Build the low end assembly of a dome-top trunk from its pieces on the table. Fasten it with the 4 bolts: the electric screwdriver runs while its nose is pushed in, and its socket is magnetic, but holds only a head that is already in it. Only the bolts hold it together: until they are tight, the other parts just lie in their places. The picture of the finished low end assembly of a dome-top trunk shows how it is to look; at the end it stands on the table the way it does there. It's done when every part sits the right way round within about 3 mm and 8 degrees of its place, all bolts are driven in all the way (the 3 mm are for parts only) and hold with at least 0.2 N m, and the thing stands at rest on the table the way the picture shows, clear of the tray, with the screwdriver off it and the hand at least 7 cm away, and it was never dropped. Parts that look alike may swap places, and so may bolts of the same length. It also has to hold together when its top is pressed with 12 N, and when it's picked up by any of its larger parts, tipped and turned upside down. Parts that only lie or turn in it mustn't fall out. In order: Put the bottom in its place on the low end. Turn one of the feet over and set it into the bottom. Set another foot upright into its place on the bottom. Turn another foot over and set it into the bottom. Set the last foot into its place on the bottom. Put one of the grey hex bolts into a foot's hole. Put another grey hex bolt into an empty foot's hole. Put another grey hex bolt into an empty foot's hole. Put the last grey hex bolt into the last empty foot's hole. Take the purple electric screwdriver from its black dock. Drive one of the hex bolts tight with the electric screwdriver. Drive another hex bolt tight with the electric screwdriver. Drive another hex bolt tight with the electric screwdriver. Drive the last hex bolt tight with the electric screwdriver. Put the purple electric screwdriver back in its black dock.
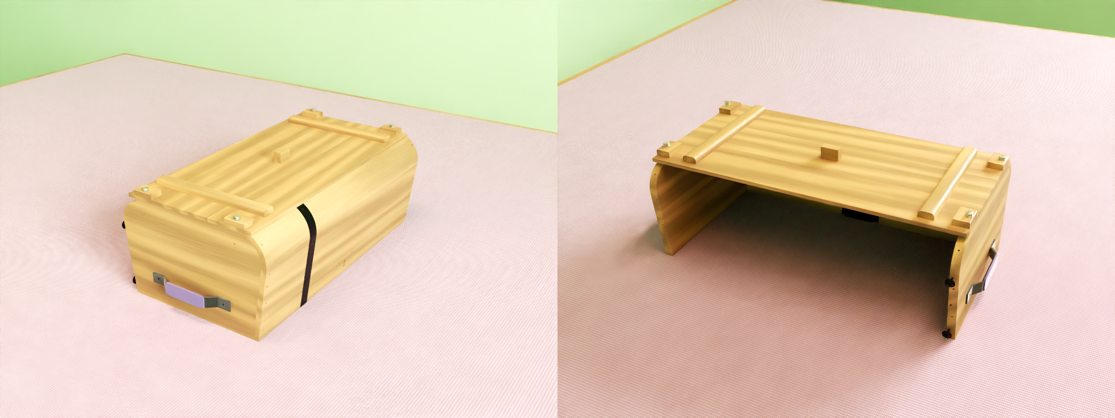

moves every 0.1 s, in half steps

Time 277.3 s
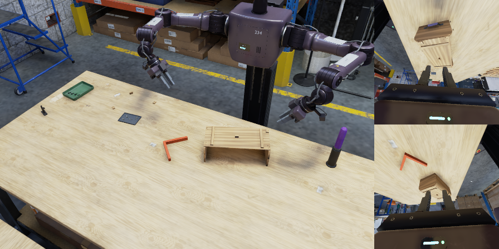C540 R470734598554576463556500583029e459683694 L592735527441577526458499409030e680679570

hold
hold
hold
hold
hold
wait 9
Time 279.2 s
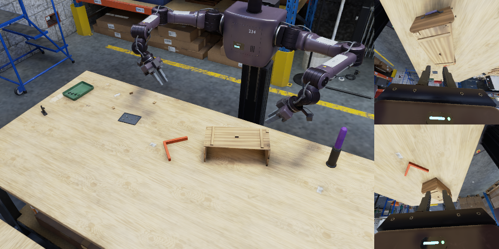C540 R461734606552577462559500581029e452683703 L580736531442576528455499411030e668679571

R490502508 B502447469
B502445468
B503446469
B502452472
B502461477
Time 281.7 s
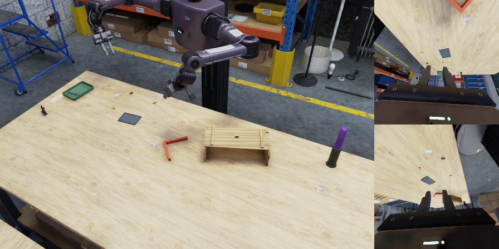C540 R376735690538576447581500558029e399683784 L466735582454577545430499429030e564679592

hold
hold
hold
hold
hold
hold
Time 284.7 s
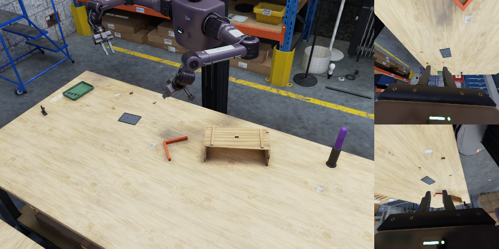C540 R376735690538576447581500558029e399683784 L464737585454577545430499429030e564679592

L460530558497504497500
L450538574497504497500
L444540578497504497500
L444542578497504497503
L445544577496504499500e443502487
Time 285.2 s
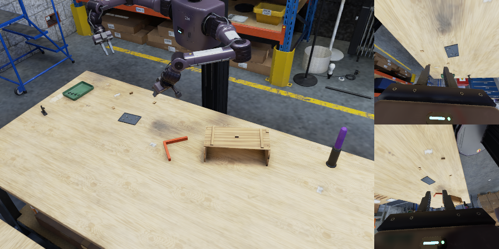C540 R376735690538576447581500558029e399683784 L449748605458579544427499432034e554681589

L447542575498504499500
L447538575498504499500
L446538579496504499500
L449538578497504497500
L451540576497504497500e417510501
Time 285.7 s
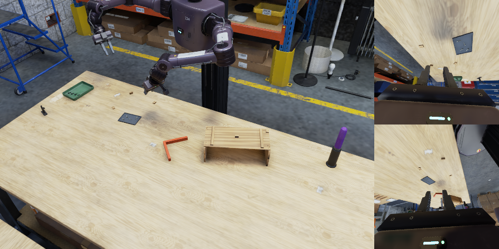C540 R376735690538576447581500558029e399684784 L434760627462581544424500435033e536684587

L450542574496504499500
L447542575496504499500
L448540573496504499500
L448536573496504499500e410518526
L449538576497504497500
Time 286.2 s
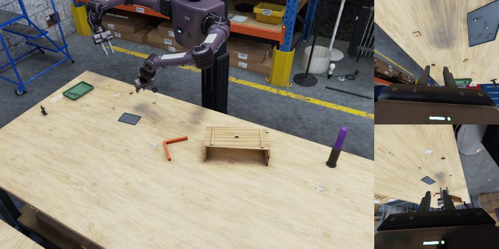C540 R375735690538576447581500558029e399683784 L418771648466584543421499439033e512688591

L449542576497504497500
L446544571498504499500
L447544569498504499500e417526555
L449546569496504499500
L456546567496504499500
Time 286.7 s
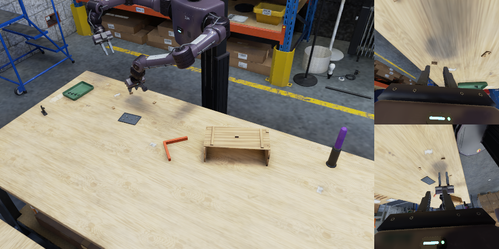C540 R375735690538576447581500558029e399683784 L403784668470585542418500442033e489696605

L466542557496502499500
L477538541498502499500
L490530522
L500522506
hold
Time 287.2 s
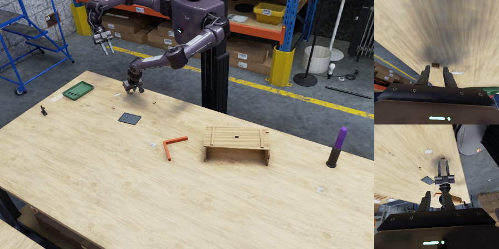C540 R376735690538576447581500558029e399683784 L399794676471586542418500443033e480702615

L502500499
hold
hold
hold
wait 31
L504502501
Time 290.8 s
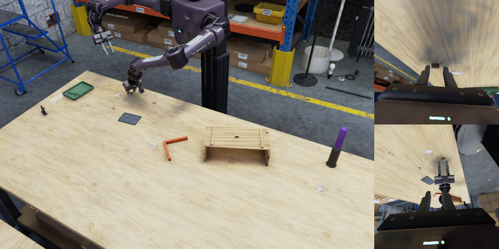C540 R376735690538576447581500558029e399683784 L398793676471586542418499443033e480703615

L508508502498500499500
L510514503
L508514502
L506512500
hold
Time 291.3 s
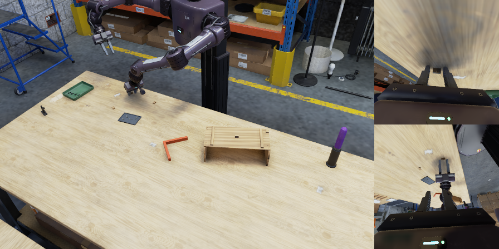C540 R376735690538576447581500558029e399683784 L400797677471587541418499443033e481704616

hold
L502498501500500500467
hold
hold
hold
hold
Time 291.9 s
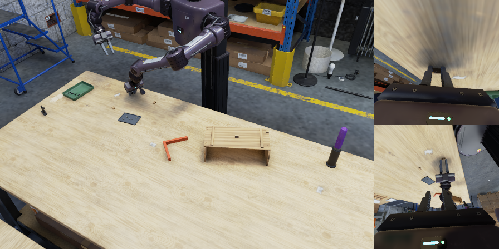C540 R376735690538576447581500558029e399683784 L400797677471587541418499443021e480704616

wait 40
L502494499
L502484499
L502474501
L502470501
L502470501e497480497
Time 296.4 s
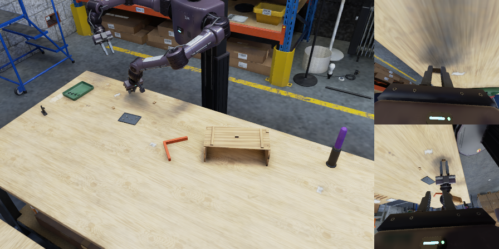C540 R376735690538576447581500558029e399683784 L399793677471587541418499443021e481702615

L500472500
L502478501
hold
hold
hold
hold
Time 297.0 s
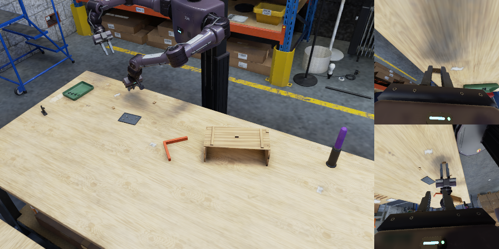C540 R376735690538576447581500558029e399683784 L399788677471587541418500443021e481699614

hold
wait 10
B499503504
B498512516
B496525533
B493537549
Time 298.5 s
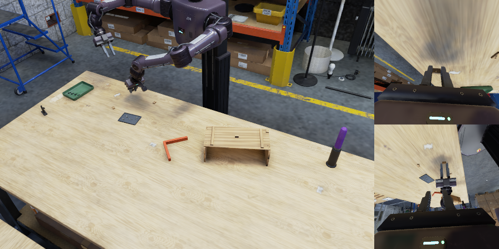C540 R378735684540575448579500561029e400683775 L403789672470587539420500441021e490699609

B491545559
B490548564
B490547563
B491542556
B493534545
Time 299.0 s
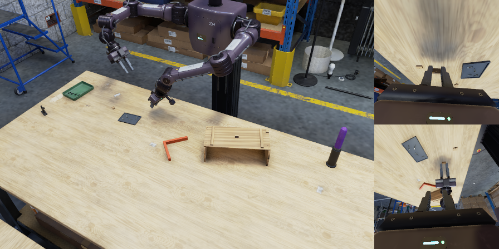C540 R415734635551576460562500579029e410683733 L441788629461586532437500422021e536699592

B495522530
B498509514
hold
hold
hold
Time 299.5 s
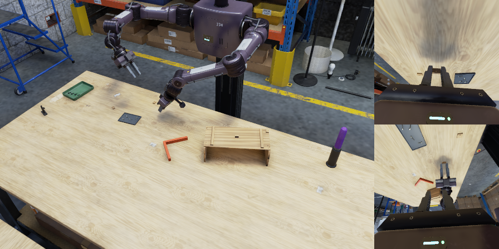C540 R424735626554576463557500582029e414683723 L450788622459587529441500419021e548699590

hold
hold
hold
hold
hold
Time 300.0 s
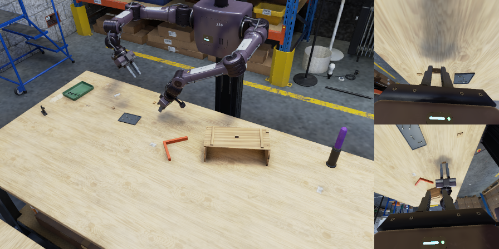C540 R424735626554576463557500582029e414683723 L451788622459586529441499419021e548699590

hold
hold
hold
hold
hold
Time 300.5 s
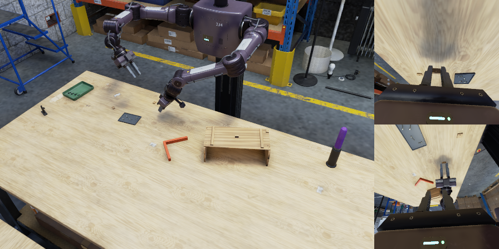C540 R424735626554576463557500582029e414683723 L450788622459587529441500419021e548699590

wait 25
L504496499
L515486491493506502500
L530474481486514505500
L546458465479522509500
L560446452474528512500
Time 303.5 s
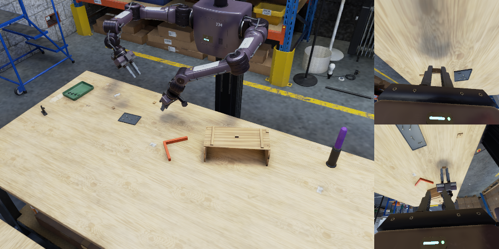C540 R423735626554576463557500582029e414683723 L456783617458588524434489426021e554694586

L570442446470532511500
L574442447468534510500e570436477
L572448446470532513500
L572454444470532513500e581448490
L577460442468534512500
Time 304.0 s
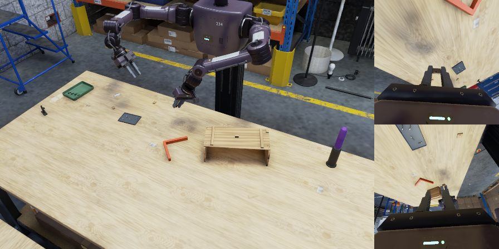C540 R424735626554576463557500582029e414683723 L474770603454588513419465452021e576677580

L580462440468534512500
L580472440470532513500
L582482441470532511500e596486513
L579486442468532512500
L577490444468532512500e603518525
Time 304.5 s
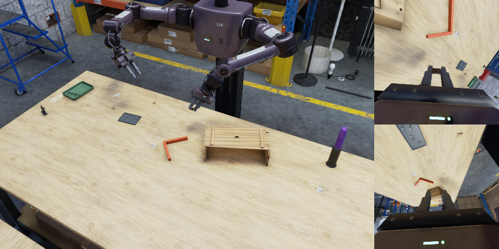C540 R424735626554576463557500582029e414683723 L495762586446584502416446493021e605672582

L577496442468534512500e603540531
L579502436470534513500
L583502435468532512500
L587500438468532512500e585538555
Re500502494 L586498440468534512500
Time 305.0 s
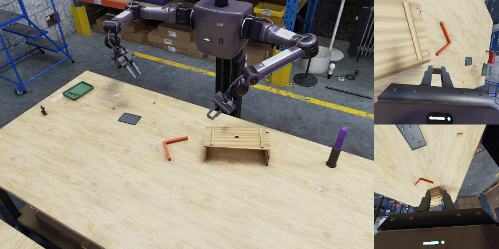C540 R424735626554576463557500582029e414684723 L520761567434575494429441539021e632682595

L585494437468534512500
L582496439468534512500
L583506443468534512500
L582502441468532512500
L582496439468532512500
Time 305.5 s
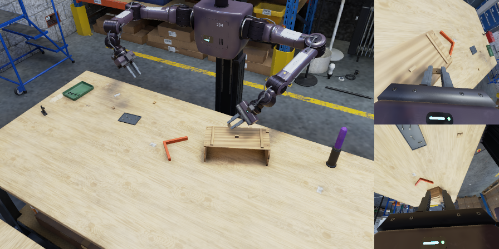C540 R424735626554576463557500582029e414683723 L543761550424565495454453575021e644687607

L582494441468534512500
L582494441468534512500
L581494443468532512500
L583494445468532512500
L584496446468532512500
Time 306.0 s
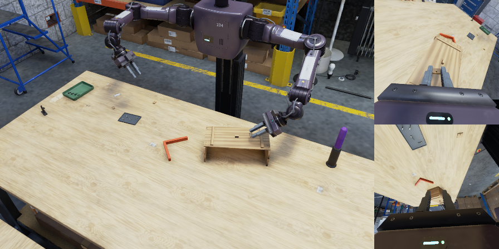C540 R424735626554576463557500582029e414683723 L567760533417555501486477596021e642687605

L582504447470532511500
L568512454473528509500
L552520466477524508500
L529520483484516506500
L511520497
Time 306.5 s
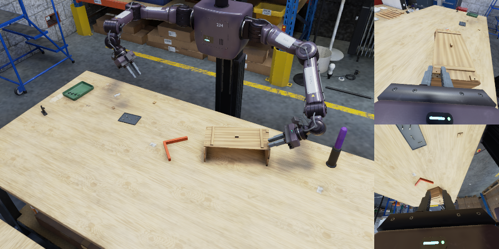C540 R424735626553576463557500582029e414683723 L583764522414550510511498599021e632691594

L501510502498502501500
hold
hold
L499498502
hold
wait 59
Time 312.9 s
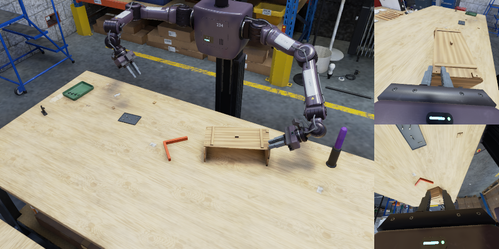C540 R424735626554576463557500582029e414683723 L584767521414549511513500599021e631693594

L500502506500498500500
L501506511502498501500
L503504511
hold
hold
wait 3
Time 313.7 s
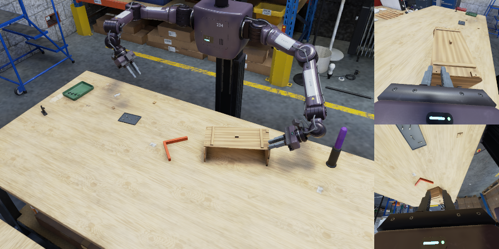C540 R424735626554576463557500582029e414683723 L584768523413549511512500599021e632693595

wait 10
L499498504
L497498503
L497500503
L498502506
L501504504
L501504504
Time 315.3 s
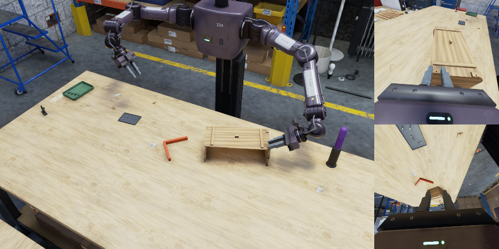C540 R424735626554576463557500582029e414683723 L584768523413549511512500599021e632694595

L499504504
L499502504500500500500
hold
hold
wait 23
L501498504
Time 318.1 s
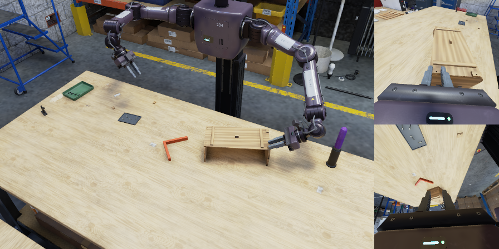C540 R424735626554576463557500582029e414683723 L584769523413548511512500599021e632694595

L501496504500500500514
L501496504500500500509
hold
hold
hold
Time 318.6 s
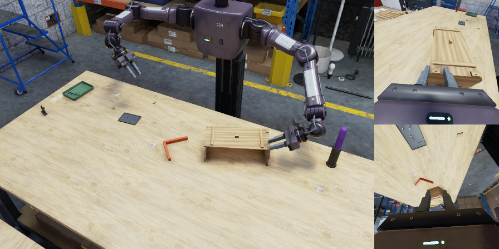C540 R424735626553576463557500582029e414683723 L584768523413548511512500599034e632694595

hold
hold
hold
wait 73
R497504503499498504500 L499494502
R488516507500494515500 L498482501
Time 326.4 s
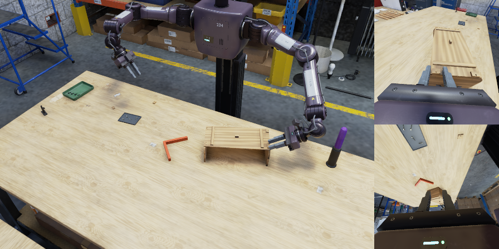C540 R423736626552577463556502583029e414683723 L584768523413548511512500599030e632694595

R477532510501488527505 L497472503504498499500
R465548516502482542500 L494470507514488495500
R454560519503478552504 L487472509525478492500
R447564521504474557500 L482472514536470489500
R444564523504474557500 L478474519543464486500
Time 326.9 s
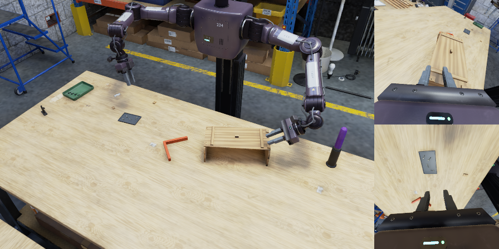C540 R411751631520594473533520592033e414683722 L581760525415552505492477597030e637687599

R443564522502476556500 L476476523545462487500
R443562522501476558500 L475476524545462487500
R445560519503474559500 L476476527545462487500
R448560517503474559504 L475476526545462487500
R446562517501476558500 L475476524545464487500
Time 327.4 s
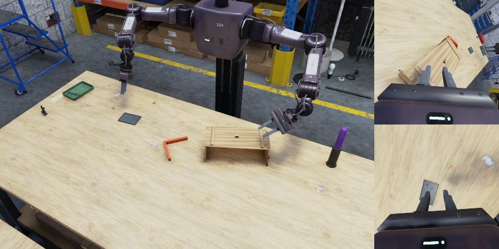C540 R397767635478594475500526597033e414686725 L574755530420561499458446573030e644686606

R444562518501476558500 L473476524545464487500
R447560519501474558500 L471478525545462487500
R451554520500474556497e505512520 L473482526543464486500
R459546516501478550500 L476482527538468489500
R460538512500480546500 L477482523536470491500
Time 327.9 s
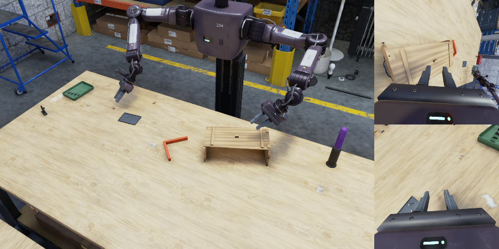C540 R382783639438570466464513592037e415691729 L566749537429570500432431523030e645687608

R464538511501480544500 L477482523538468489500
R468538510500482541500e497532479 L473482526542466488500
R477536508500486533500 L471480525543462486500
R488530505499492518500e499530473 L468480527545462487500
R496518499498496508500 L470478527545462487500
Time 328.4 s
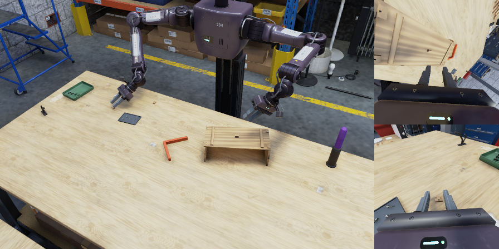C540 R375793641425551458451500587034e415697725 L558744544436577507425441470030e642684605

L472480530545464487500
L473480532545462487500
L471480532545462487500
L471480532545462487500
L471478532545462487500
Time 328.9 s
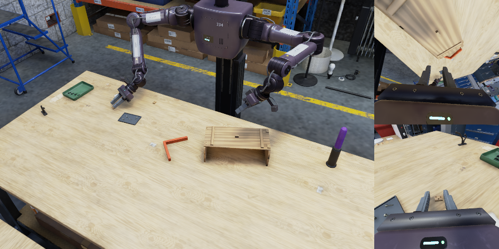C540 R375793641425551458451500587034e415698724 L550738552441579519440473425030e638681600

L473478526540466490500
L477482523536472491500
L485486519527478493500
L490492514518486494500
L494494509509492498500
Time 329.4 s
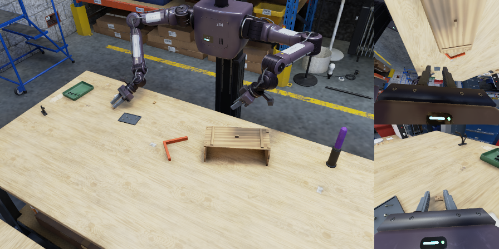C540 R375793641425551458451500587034e415698724 L544735557442577527457499410030e634680597

hold
L501498502500500500500
hold
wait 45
R501500502
R502504507
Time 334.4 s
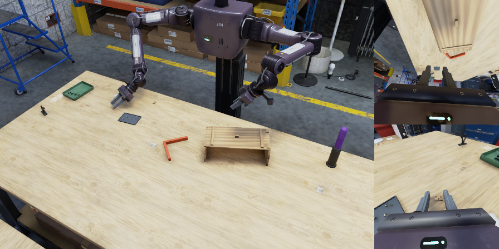C540 R375794641425551458451500587034e415698724 L544735557442577527457499410030e634680597

R502510509
R500512506e503516497
R499512502 Le495506495
R501508502 L501500502
hold
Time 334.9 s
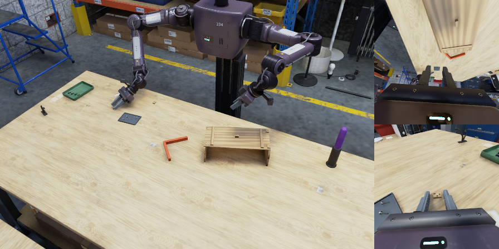C540 R376797642425551458451500587034e416701724 L544735557442577527457499410030e634681597

hold
R499498502499500502466
hold
hold
hold
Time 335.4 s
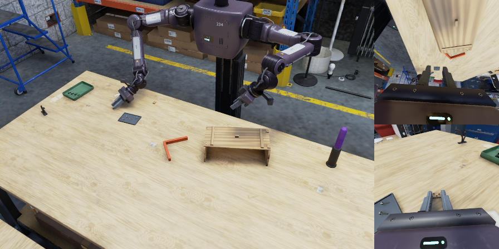C540 R375797641425550458451500587021e415701723 L544735557442577527457499410030e634681597

R501498502
hold
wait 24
R501492502
R501488502499502496500
R501490502497508489500
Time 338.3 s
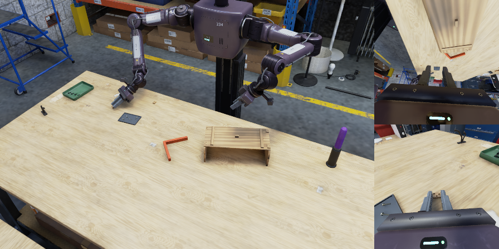C540 R375795642425552458452501588020e416700725 L544735557442577527457499410030e634681597

R503494503493516478500
R503494505491524464500
R505494505488530458500
R504494507489532454500
R504494507490532452500
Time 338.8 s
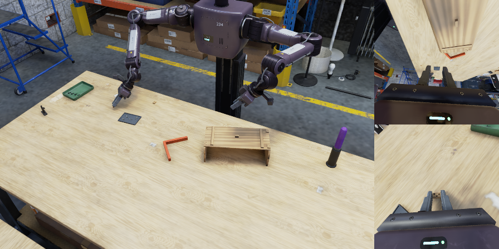C540 R376794642437571468476521595020e416697729 L544735557442577527457499410030e634681597

R500494508488534451500
R500494506488536451500
R501494504488534451500
R501494504487532453500
R501496504489532454500
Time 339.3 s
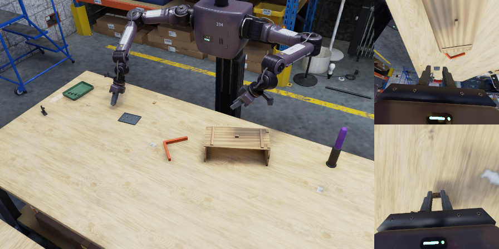C540 R377793644468591475524534591020e416696728 L544735557442577527457499410030e634681597

R499498504489534454500
R496500501487534453500
R496502501487532453500
R498500501487532453500e495504472
R500498500487532453500
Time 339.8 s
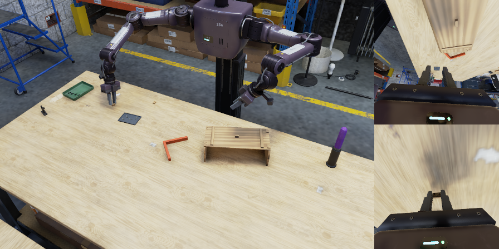C540 R376793644503595468565523573020e415697722 L544735557442577527457499410030e634681597

R498496499487532455500
R500502500488530458500
R502502501489526462500
R502502501491520471500
R502504501494512482500
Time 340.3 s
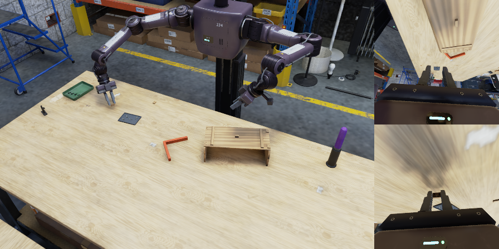C540 R375794643525586456585502553020e414701715 L544735557442577527457499410030e634681597

R502504499496506491500
R502502501
hold
hold
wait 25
R503504503502500501500
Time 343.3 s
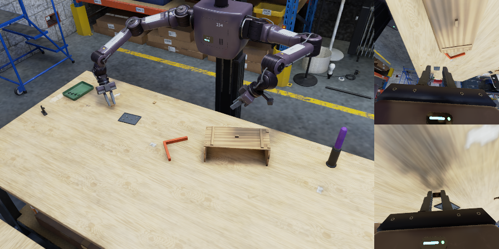C540 R375794643527585455586501552020e414702714 L544735557442577527457499410030e634681597

R503510503504498499500
R502512501
R502510501
R503508503
hold
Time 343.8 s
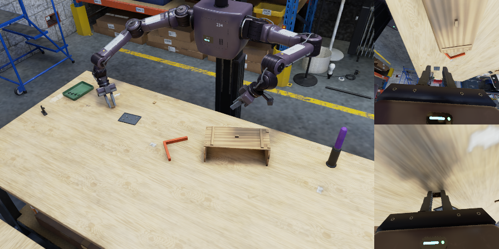C540 R375797643528586457585499553020e415703711 L544735557442577527457499410030e634681597

hold
hold
hold
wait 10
R501498502500500500515
R501498502500500500513
